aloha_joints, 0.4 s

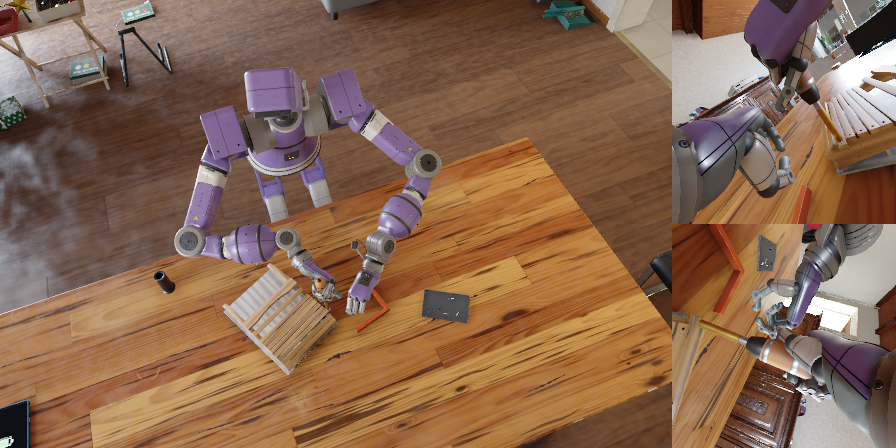R joints 82 41 -74 119 -2 -63 -3, 589 -87 964, 84 -39 -38, 42 91 -2, 0, tips 64 97 78, 21 34 80, 6 28 63, -11 28 56. L joints 84 39 -79 96 36 -21 31, 588 11 866, 32 -32 -89, -63 63 -45, 2, tips 18 -34 107, 18 -60 108, 7 -43 74, -10 -40 66. Torso joints 418. Base. Camera 1222 -160 2397, -52 12 -84, 34 94 -7
[1.463, 0.685, -1.370, 1.669, 0.634, -0.369, 0.533, 0.02, 0.018, -0.034, 0.107, 0.018, -0.060, 0.108, 0.007, -0.043, 0.074, -0.010, -0.040, 0.066, 1.429, 0.716, -1.287, 2.080, -0.040, -1.095, -0.060, 0.00, 0.064, 0.097, 0.078, 0.021, 0.034, 0.080, 0.006, 0.028, 0.063, -0.011, 0.028, 0.056, 0.418, 0.000, 0.000, 0.000]

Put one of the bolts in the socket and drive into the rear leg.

[1.463, 0.685, -1.370, 1.669, 0.633, -0.369, 0.533, 0.02, 0.018, -0.035, 0.106, 0.018, -0.059, 0.108, 0.007, -0.043, 0.074, -0.010, -0.040, 0.066, 1.432, 0.709, -1.297, 2.081, -0.054, -1.103, -0.072, 0.00, 0.064, 0.095, 0.080, 0.021, 0.034, 0.074, 0.006, 0.030, 0.059, -0.011, 0.031, 0.051, 0.418, 0.000, 0.000, 0.000]
